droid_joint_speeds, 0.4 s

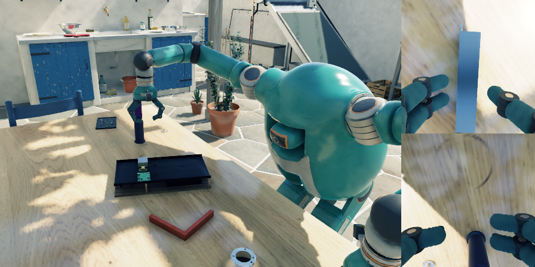R joints 83 104 -49 105 104 -89 36, 458 -435 134, 0 1 -100, 99 -17 0, 43, tips 0 -31 129, 12 29 131, -12 29 131. L joints 91 109 -75 99 -66 79 152, 417 470 66, -12 -16 -98, -79 62 0, 43, tips 0 31 146, 12 -30 147, -12 -29 146. Torso joints 359. Base. Camera 891 683 590, -48 -78 -39, -86 52 1

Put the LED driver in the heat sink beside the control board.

[0.00, 0.00, 0.00, 0.00, 0.00, 0.00, 0.00, 0.66, 0.000, 0.000, 0.000, 0.000, 0.000, 0.000, 0.000, 0.000, 0.000, -0.01, -0.01, -0.01, -0.01, -0.01, -0.02, 0.00, 0.66, 0.000, 0.000, 0.000, 0.000, 0.000, 0.000, 0.000, 0.000, 0.000, 0.000, 0.000, 0.000, 0.000]
